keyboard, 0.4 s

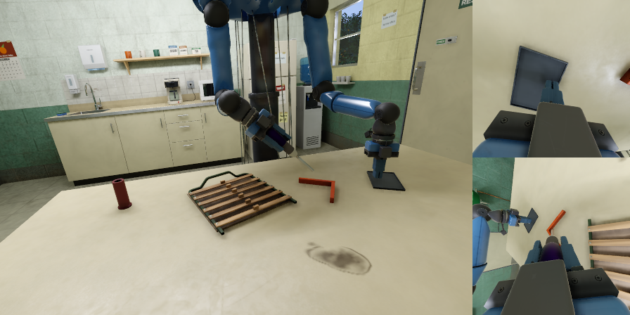R 139 216 723, 75 65 -15, -62 61 -49, 38. L 496 376 763, -2 100 -2, -98 -1 20, 2. Base. Camera 412, -3 33 94, 100 8 0

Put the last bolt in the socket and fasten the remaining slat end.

R> x9 L> a33 r15 s3 i5 q15 j4 x2
